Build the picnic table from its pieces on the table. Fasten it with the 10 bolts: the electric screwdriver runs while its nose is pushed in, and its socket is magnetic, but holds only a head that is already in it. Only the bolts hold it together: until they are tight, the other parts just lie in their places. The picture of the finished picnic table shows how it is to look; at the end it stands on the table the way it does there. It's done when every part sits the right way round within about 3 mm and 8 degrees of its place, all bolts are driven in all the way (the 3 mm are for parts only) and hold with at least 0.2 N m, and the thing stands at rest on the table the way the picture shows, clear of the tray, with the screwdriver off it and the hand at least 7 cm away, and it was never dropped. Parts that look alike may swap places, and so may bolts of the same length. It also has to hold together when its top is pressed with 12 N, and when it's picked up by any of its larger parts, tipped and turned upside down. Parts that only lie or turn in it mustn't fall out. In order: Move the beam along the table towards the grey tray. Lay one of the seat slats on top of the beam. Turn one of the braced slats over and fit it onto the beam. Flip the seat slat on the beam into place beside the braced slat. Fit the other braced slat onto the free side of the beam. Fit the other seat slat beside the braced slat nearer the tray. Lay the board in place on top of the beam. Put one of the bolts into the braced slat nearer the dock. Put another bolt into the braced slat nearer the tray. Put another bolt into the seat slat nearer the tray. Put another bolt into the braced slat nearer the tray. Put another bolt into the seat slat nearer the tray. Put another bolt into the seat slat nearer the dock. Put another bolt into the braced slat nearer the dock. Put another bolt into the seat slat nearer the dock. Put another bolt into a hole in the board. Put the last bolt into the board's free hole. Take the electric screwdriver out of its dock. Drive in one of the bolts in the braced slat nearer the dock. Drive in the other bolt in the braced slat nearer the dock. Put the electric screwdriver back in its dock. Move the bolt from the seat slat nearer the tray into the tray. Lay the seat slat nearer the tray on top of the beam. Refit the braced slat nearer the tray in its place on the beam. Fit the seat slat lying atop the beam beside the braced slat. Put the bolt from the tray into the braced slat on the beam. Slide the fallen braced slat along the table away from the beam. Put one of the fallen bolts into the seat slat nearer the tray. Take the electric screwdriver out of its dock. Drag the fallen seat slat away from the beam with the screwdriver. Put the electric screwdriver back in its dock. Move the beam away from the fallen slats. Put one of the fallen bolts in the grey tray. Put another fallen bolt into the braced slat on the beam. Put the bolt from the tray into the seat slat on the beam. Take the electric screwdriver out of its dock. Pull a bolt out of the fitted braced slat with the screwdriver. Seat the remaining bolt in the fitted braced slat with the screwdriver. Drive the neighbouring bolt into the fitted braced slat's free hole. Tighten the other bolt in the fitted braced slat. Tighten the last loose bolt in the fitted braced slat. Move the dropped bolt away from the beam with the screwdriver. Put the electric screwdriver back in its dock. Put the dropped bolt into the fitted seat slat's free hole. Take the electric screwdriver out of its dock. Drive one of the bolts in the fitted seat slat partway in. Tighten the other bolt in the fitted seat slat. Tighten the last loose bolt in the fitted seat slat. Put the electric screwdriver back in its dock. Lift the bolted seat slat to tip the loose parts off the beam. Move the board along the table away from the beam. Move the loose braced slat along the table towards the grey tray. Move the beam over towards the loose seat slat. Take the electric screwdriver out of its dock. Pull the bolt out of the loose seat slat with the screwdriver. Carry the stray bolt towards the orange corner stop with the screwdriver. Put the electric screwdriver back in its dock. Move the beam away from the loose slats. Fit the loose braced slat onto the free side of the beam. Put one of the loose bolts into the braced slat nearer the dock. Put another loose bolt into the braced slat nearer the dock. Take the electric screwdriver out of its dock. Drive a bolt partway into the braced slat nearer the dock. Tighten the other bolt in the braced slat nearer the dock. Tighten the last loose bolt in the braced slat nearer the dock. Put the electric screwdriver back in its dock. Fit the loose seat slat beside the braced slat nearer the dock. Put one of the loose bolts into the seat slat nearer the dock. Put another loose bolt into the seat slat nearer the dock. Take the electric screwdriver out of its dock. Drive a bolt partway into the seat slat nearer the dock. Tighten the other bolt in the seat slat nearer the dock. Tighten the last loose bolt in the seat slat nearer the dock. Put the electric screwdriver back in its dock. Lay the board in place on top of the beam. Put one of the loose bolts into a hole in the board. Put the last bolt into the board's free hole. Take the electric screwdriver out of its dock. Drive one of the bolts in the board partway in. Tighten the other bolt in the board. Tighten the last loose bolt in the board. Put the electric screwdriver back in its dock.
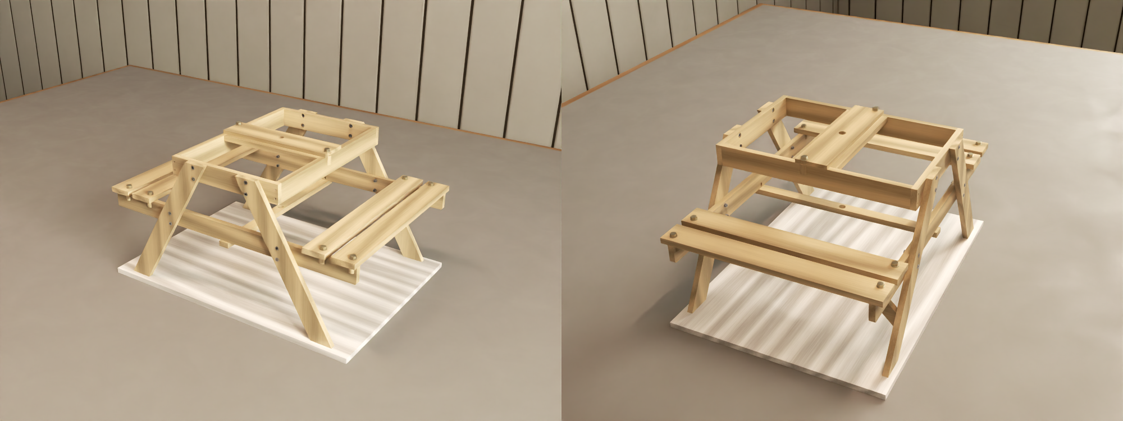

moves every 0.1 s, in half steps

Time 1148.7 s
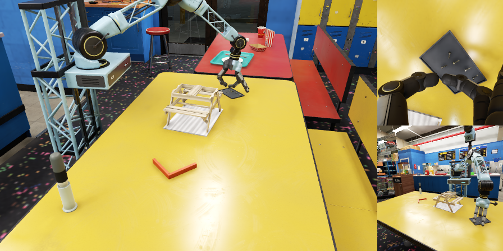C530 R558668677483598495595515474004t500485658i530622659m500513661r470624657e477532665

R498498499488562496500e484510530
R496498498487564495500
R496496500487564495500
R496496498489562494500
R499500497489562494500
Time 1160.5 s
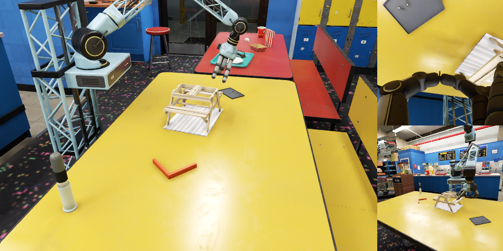C530 R539635653460592506491503400000t500487658i530616665m500510660r470610668e467513661

R444458427506524526500e507476456
R443462424507524524500
R441466423509526525500
R440470422509526525500
R440474421512524524500
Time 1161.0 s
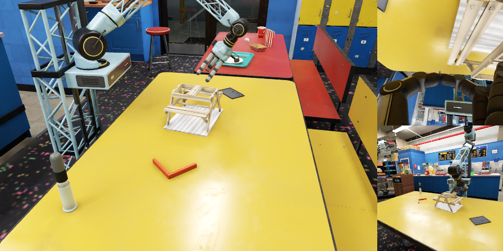C530 R523624634446581524466505406000t500487658i530616665m500510660r470610668e469505648

R440476422512524524500e518492446
R437482419512524524500
R436488420513522523500
R436490420515522522500
R436492420515522522500e526510439
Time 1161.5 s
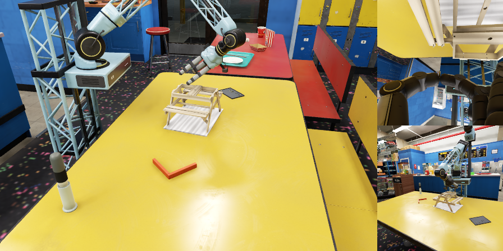C530 R506619613439565546445507417000t500487658i530616665m500510660r470610668e473503632

R436496420515520522500
R436502420516520520500
R435508418517520518500
R437514419517518518500
R438522421516518517500e538544425
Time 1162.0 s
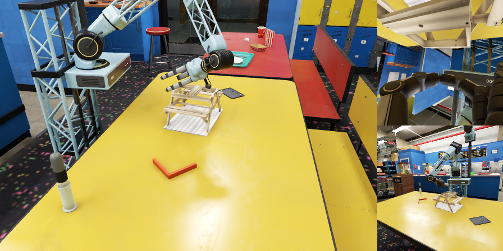C530 R489620592440545566429508430000t500487658i530616665m500510660r470610668e480508613

R438532426517516516500
R442542430516514513500
R450556437515512510500
R453568443513512509500
R457572452511510508500
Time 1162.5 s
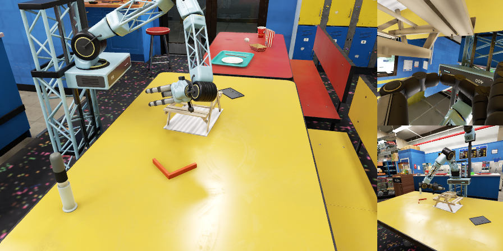C530 R474632574447528580419509443000t500487658i530616665m500510660r470610668e490525591

R464566461508508506500e510552410
R475556471504506505500e490526404
R485544481e489516428
R495530493500500500500
R500518500
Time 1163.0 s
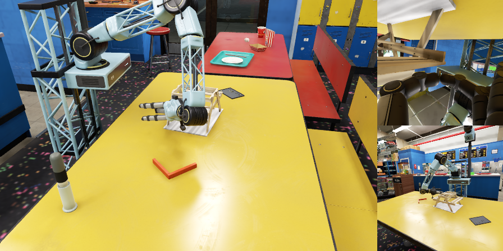C530 R469646567449521584416508447000t500487658i530616665m500510660r470610668e491535571

R499510502
hold
hold
hold
hold
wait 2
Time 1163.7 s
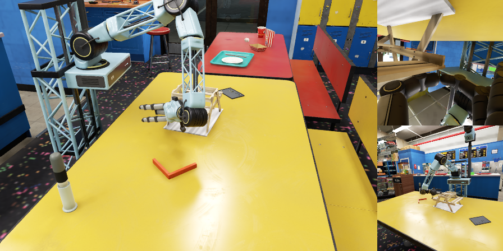C530 R468648567449522583416508447000t500487658i530616665m500510660r470610668e491535571

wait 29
R502504501
R503506499
R503506499
R500504500
hold
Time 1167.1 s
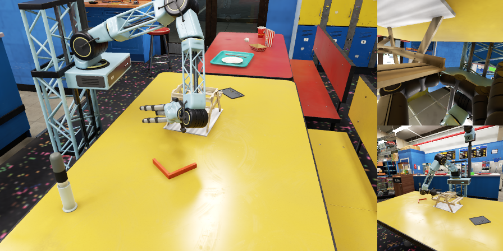C530 R469649567449522583416508447000t500487658i530616665m500510660r470610668e492537571

R500500500
hold
hold
hold
hold
hold
hold
hold
hold
hold
hold
R501500503
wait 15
R498502499
